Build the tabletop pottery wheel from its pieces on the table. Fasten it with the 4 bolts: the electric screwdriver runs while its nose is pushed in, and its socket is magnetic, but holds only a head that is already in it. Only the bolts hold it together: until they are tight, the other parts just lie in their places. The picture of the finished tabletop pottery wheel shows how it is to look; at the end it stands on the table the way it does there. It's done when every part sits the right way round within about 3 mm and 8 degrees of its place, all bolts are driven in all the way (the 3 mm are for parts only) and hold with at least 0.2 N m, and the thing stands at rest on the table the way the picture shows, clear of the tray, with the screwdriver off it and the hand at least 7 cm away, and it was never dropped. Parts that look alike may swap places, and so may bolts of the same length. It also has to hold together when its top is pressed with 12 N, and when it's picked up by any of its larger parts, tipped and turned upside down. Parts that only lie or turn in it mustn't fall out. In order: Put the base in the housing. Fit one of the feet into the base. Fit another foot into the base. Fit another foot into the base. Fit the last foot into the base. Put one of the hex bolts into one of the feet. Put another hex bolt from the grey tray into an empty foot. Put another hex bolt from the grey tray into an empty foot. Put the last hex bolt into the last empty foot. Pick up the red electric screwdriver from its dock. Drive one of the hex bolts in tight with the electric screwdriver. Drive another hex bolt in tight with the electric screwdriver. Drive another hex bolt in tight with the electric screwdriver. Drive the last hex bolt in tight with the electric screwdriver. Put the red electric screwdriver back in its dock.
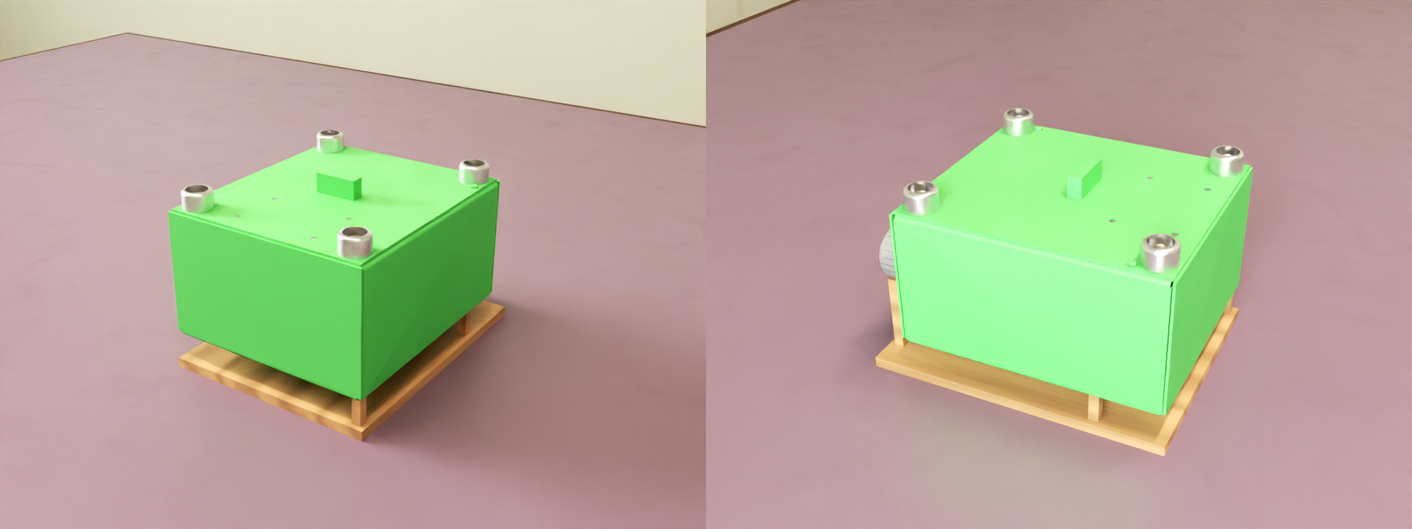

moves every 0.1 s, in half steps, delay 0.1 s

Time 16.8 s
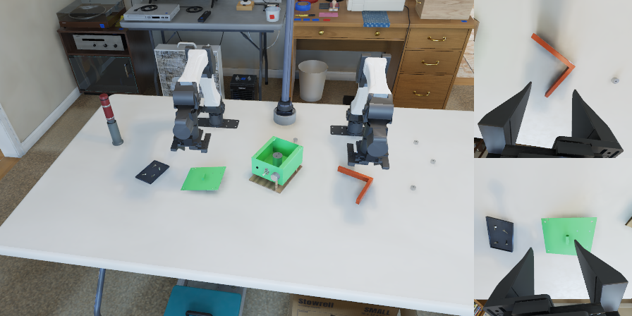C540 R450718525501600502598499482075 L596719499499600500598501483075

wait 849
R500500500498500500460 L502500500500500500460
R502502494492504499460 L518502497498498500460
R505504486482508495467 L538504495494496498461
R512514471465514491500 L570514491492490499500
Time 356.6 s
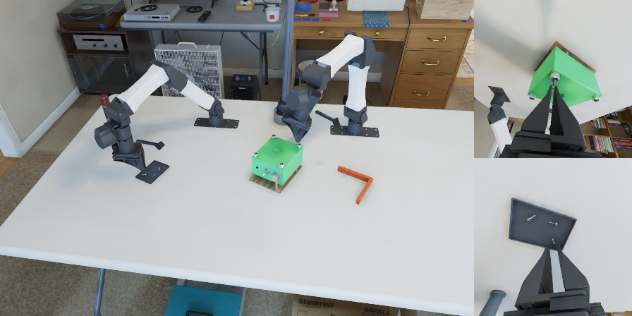C540 R397738522503600496488496401015 L541713527458591502483494402006

hold
L502504496
R496508500502500500500
hold
hold
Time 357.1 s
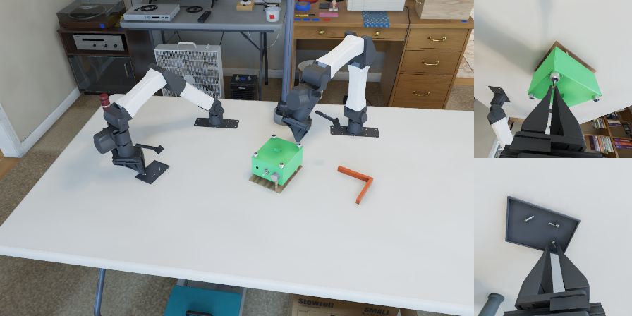C540 R397741522505600498488499401015 L541713527458591502483494402006

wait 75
R502506500500496500500 L502500498500498498500
R510504495496490500500 L502496498498496498500
R512514497496488500500 L502494496498494498500
R512530501500490498500 L504494496
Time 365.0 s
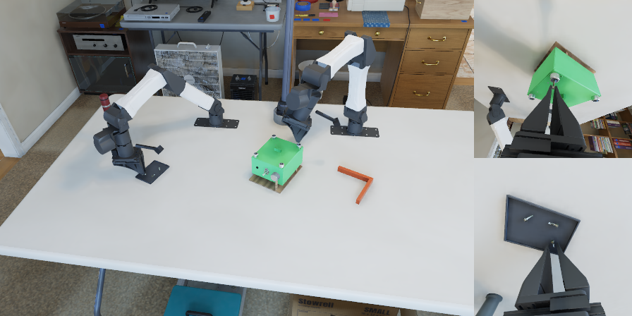C540 R397742522505600497491497400015 L542713527459591501484494401006

R510530503504494496500 L502500498500496498500
R508526501504496498492 L498510500502498496500
R508526501 L500516498504498496500
L500518498504500496500
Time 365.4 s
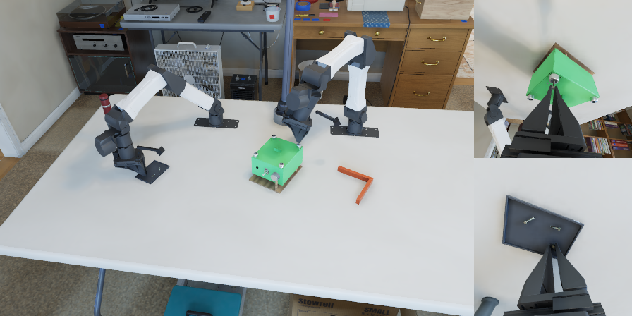C540 R398744522505600498492498400006 L542714527460591501485494401006

R508526501504498496500 L498516498504500496500
L498514498
R508526501504498496497
L496506498
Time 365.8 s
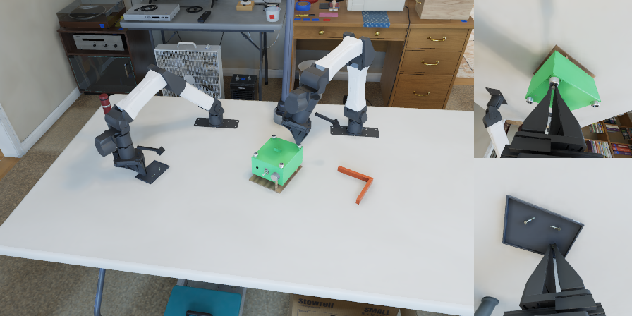C540 R398744522505600497492498400006 L542716527461592502485496401006

hold
R508526501504498498506
hold
hold
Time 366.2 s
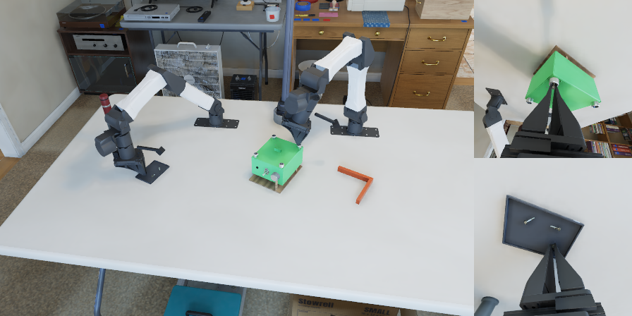C540 R398744522505600497492498400006 L542716527461592502485496401006

R508526501504498496500
hold
R508526501
hold
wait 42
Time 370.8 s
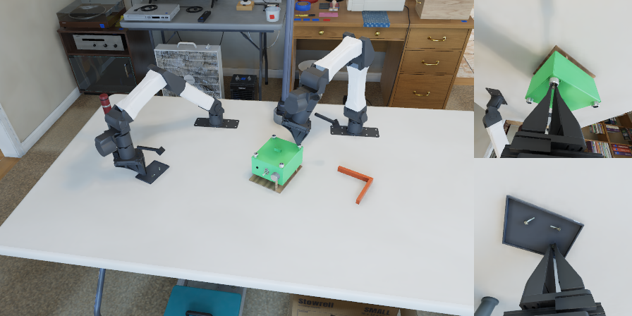C540 R398744522505600497493498400006 L542716527461592502485496401006

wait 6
R504516502502500498500
R496486500500508500500
R490462499498518502500
R494464498498530502500
R492472497498538504500
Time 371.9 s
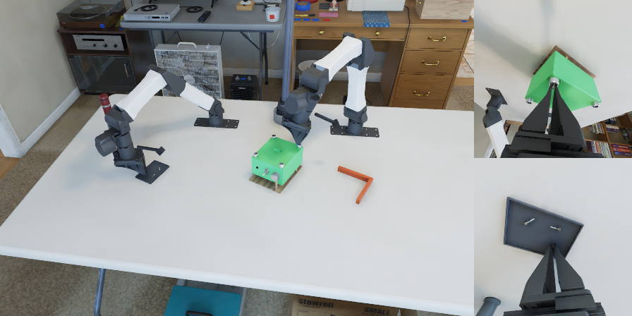C540 R398743523506600498489499401006 L542716527461592502485496401006

R494476498498542504500
R496482500498544504500
R498488502500544502500
R500494502500544502500
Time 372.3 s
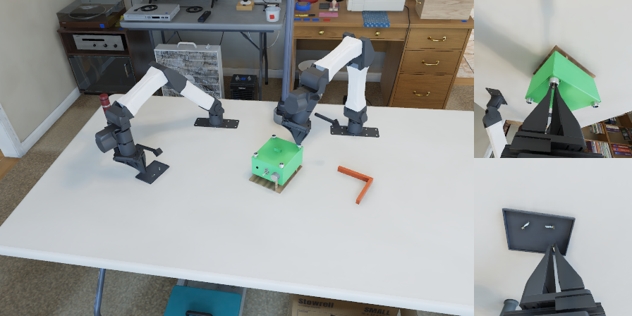C540 R397740522504600497467499406006 L542716527461592502485496401006

R500494502502544500500
R502494502500542500500
R504492498500542502500
R506494496500540502500
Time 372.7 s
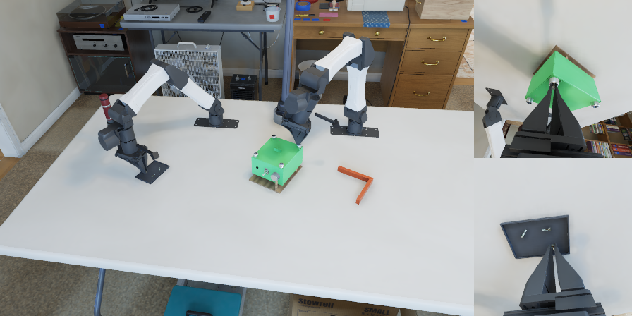C540 R399741522505600497442501418006 L542716527461592502485496401006

R504496496500538502500
R506504498500532502500
R506522502502522500500
R506532502504512498500
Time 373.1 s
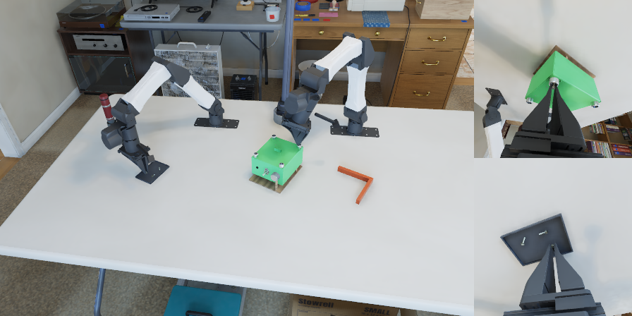C540 R399741522504600497427501431006 L542716527461592502485496401006

R502522500
R500514500502500498514
R500514500502500498508
hold
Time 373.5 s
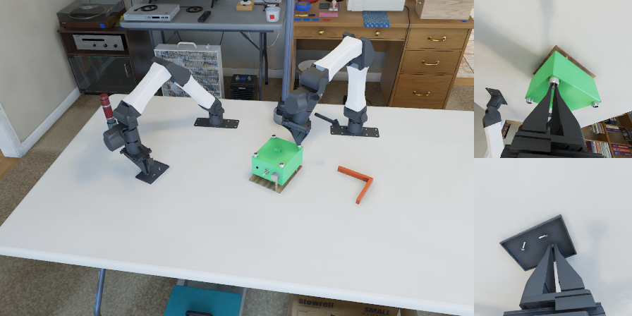C540 R399744522505600498424503435008 L542716527461592502485496401006

hold
R494506496
R488480499496500502500
R482460501494500504496
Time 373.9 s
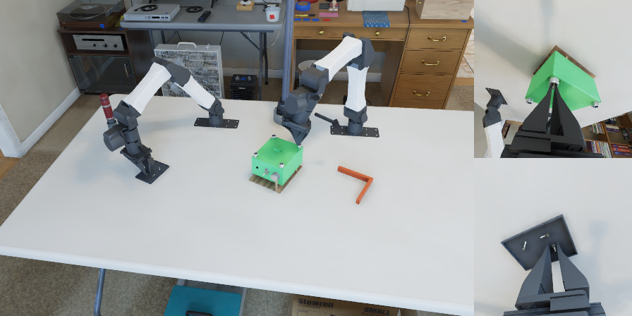C540 R399743523506600499424503435014 L542716527461592502485496401006

R477464510
R473470514
hold
hold
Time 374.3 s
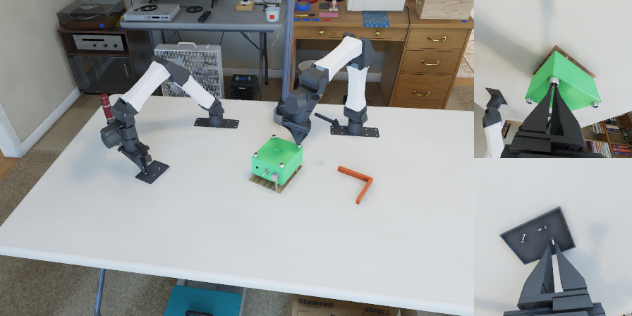C540 R397742525506600498424503435010 L542716527461592502485496401006

hold
hold
hold
hold
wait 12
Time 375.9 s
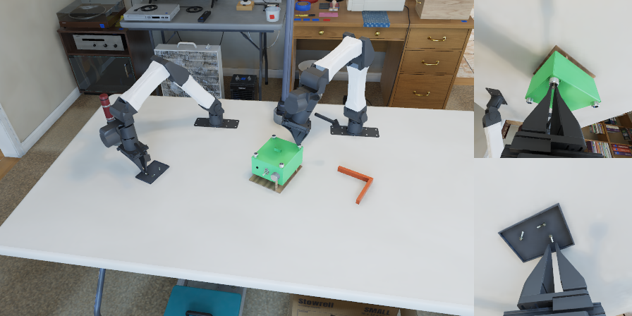C540 R396741525505600498424503435010 L542716527461592502485496401006

hold
hold
hold
hold
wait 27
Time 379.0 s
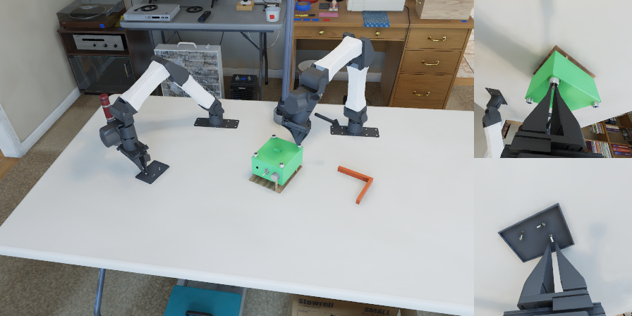C540 R396741525505600498424503435010 L542716527461592502485496401006

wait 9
R496482498496498504500
R502500498498492502500
R508520499500486500500
R508528501502488500500
R510534501
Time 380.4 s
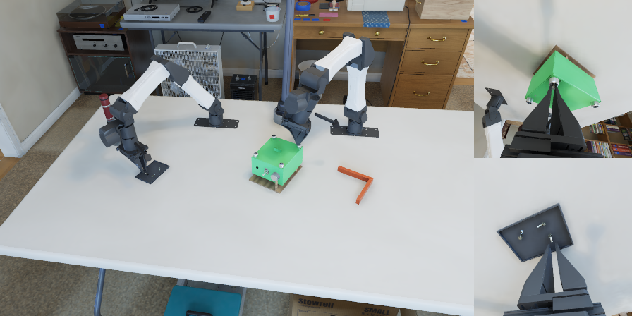C540 R396742524504600497427501432010 L542716527461592502485496401006

R510534503504494498500
R510534503506494496500
hold
hold
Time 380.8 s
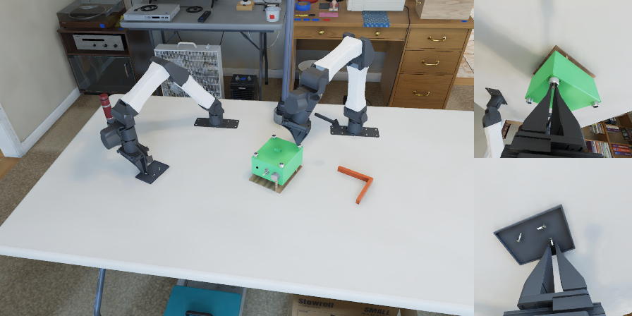C540 R397744524504600497428501430010 L542716527461592502485496401006

R508524503506498496490
hold
hold
hold
hold
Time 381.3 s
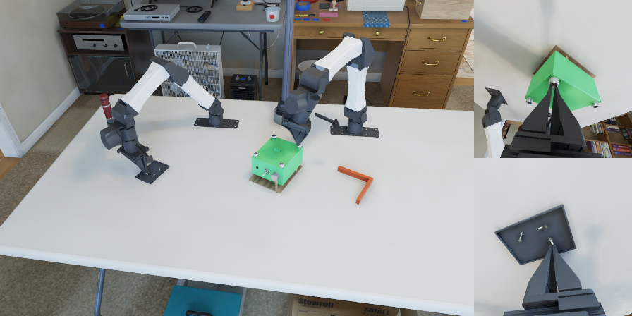C540 R397744525504600498428502430002 L542716527461592502485496401006

hold
hold
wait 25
R506522502504498498500
R502512502502500498500
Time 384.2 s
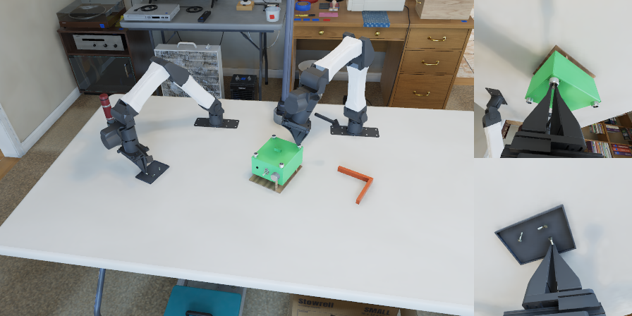C540 R397744525504600498428502430002 L542716527461592502485496401006

R498500502500500500514
R498498500500500500508
hold
R498498500
hold
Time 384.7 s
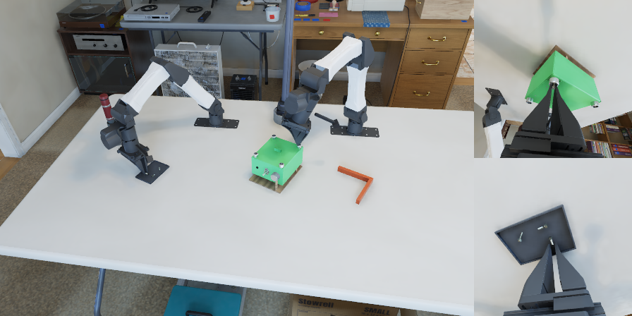C540 R397744525505600498428502431009 L542716527461592502485496401006

hold
R500496498
R498484498498500502500
R496470496
R501464490496500502500
R503464488
R503470490
hold
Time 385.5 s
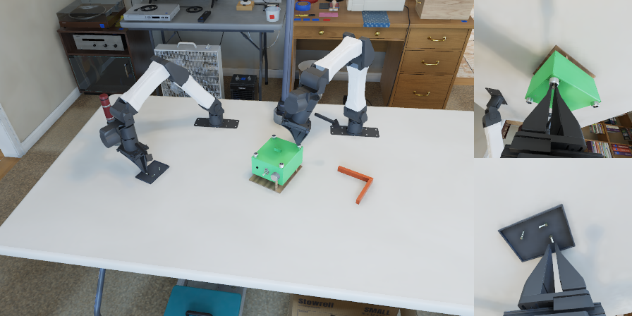C540 R397741524505600498428502431009 L542716527461592502485496401006

hold
hold
hold
hold
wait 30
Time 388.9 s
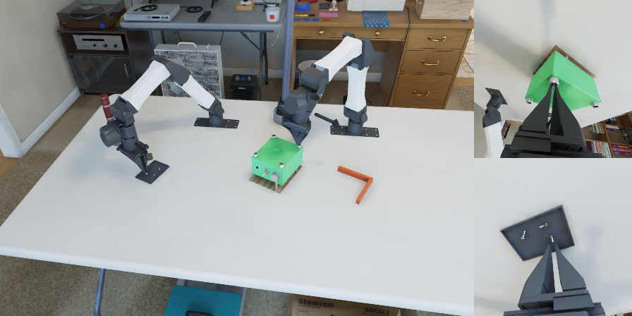C540 R397740524505600498428502431009 L542716527461592502485496401006

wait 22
R502486494
R504504498498494500500
R506524502500488498500
R508532501502488498500
R508536501
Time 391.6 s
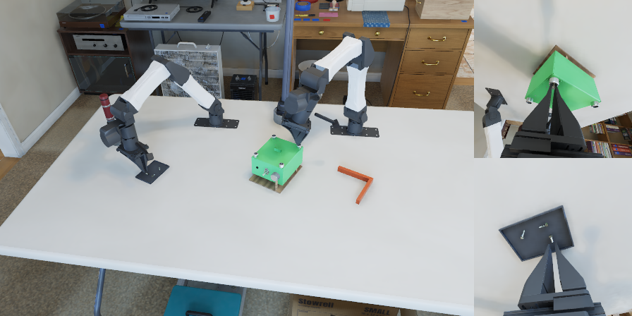C540 R397741524504600497430501428009 L542716527461592502485496401006

R506536504504496496500
R507534508506498496500
R508526505
R508524505506498496491
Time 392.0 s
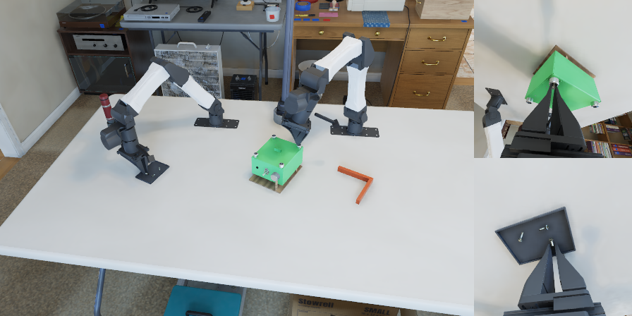C540 R397744524504600497432501427009 L542716527461592502485496401006

hold
hold
hold
hold
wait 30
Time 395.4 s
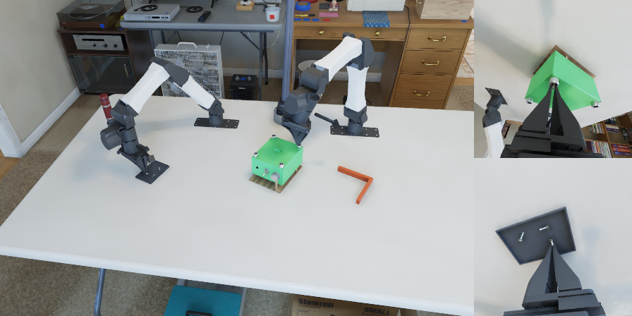C540 R397744524505600498432501427001 L542716527461592502485496401006

hold
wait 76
L498504500500500498514
R502514504502500498500 L500502500500500500508
R498502502500500500500 L502498502
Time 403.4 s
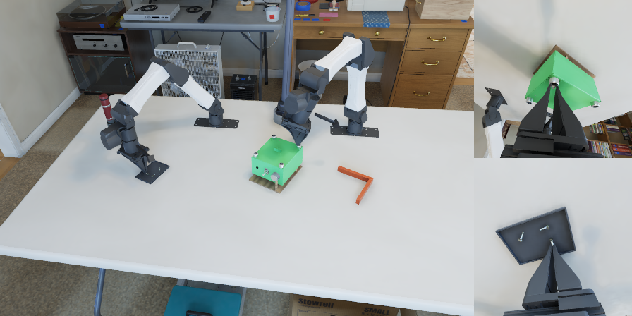C540 R397744524505600498432501427002 L542716527461592502485496401019

R500480498498500500500 L502496504
R504454494496498502500 L502494502
R525428492492492499500 L500494500
R554410494486488495500
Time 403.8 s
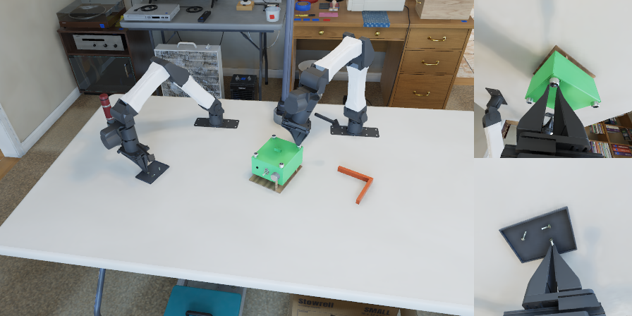C540 R398742525506600498432503427002 L542716527461592502485496401014

R585408488479482492500 L496476502498500502500
R611420482475476488500 L494454502496500506506
R627438486475474482500 L482424499492494521500
R632450494476472480500 L470398496483486539500
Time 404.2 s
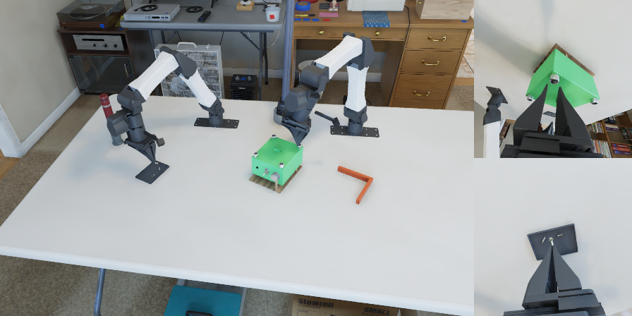C540 R412728522512599487440497420002 L541712527460592501485495401020

R630450498478474478500 L458378495474480558500
R630446496480474477500 L451368492471476570500
R632444496480472475500 L454382495475480570500
R632444498482472475500 L456404499481484562500
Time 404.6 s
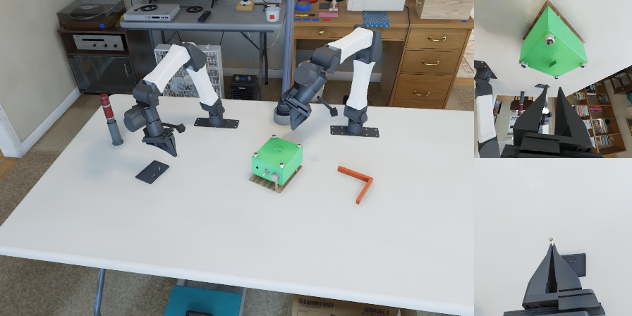C540 R434721521527594479452494413002 L535692525434573482502478402020

R632446500484472473500 L452442498487490547500
R630446500484474473500 L450478496492492533500
R632444500486474473500 L451502492
R634442500486474473500 L461510493499498510500
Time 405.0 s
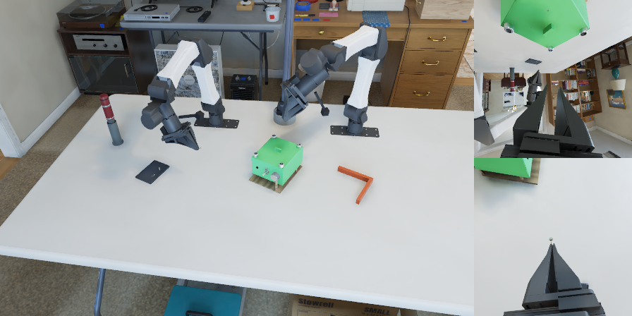C540 R455712520544586476465492407002 L527684523420553472515473405020

R634438496486472473500 L471512492
R630436494484472473500
R628440490486472471500
R627444486488472471500 L496514498
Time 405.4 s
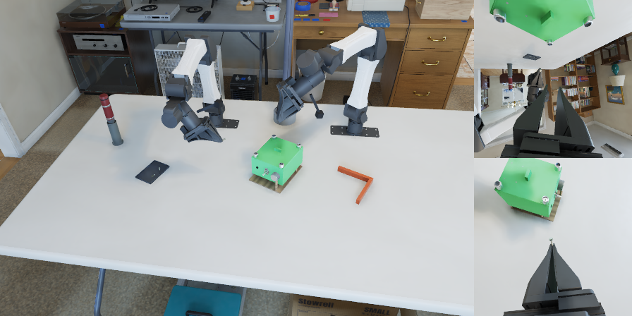C540 R477703520561576479480489403002 L523684522418549472516472405020

R626442489490470471500
R624444491492470469500 L496512498
R620448491494470470500
R620454491496470470500
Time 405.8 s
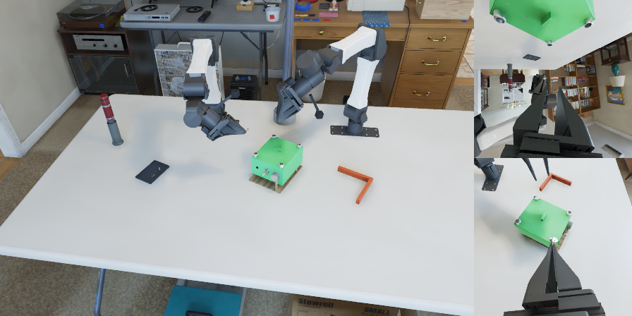C540 R498694519576563487495486401002 L523684522418550472516472405020

R614464492496474474500
R602478492498480478500
R580494498499486488500 L498508498
R556504502498492494500
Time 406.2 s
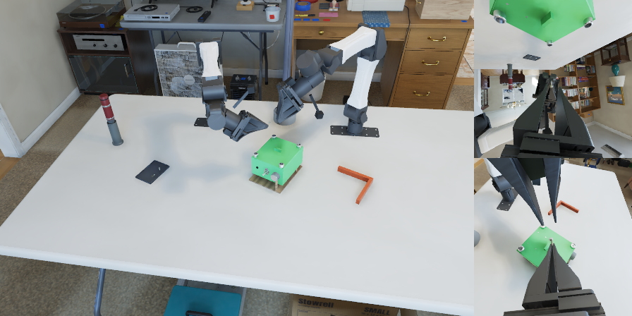C540 R516689519585552498507485401002 L523684522418550472516472405020

R534506503
hold
R508506505502500500500
hold
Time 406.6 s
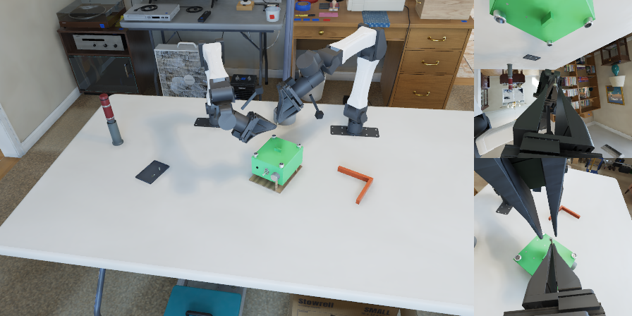C540 R521690519586551499509483402002 L523684522418550472516472405020

hold
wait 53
L496508496498504498500
L494510496494510494500
L492510497492512495500
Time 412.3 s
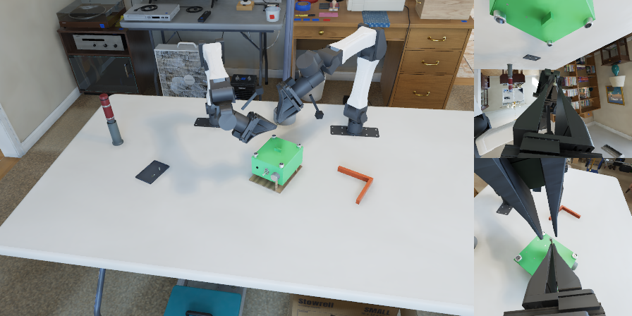C540 R522690519586551499509484402002 L523684522418550472516472405020

L494510496492512495500
L494506498494508496500
L496504498496504498487
hold
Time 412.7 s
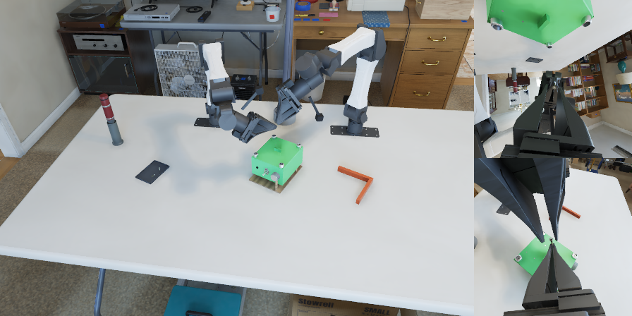C540 R522690519586551499509484402002 L522685522418551474509467406020

hold
L498504500502502498497
hold
hold
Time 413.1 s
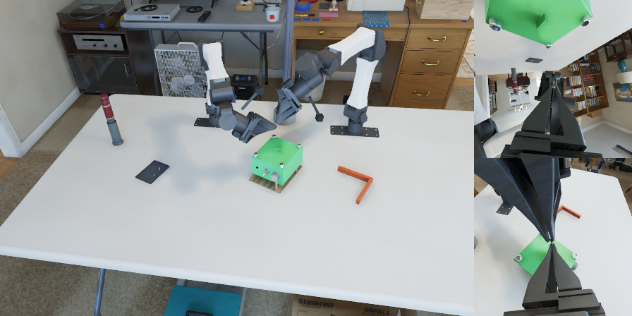C540 R522690519586551499509484402002 L522685521418551474510467406006

L496502502500502498506
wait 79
R502498502
hold
hold
hold
hold
hold
hold
hold
hold
R502498502498500500514 L498502498
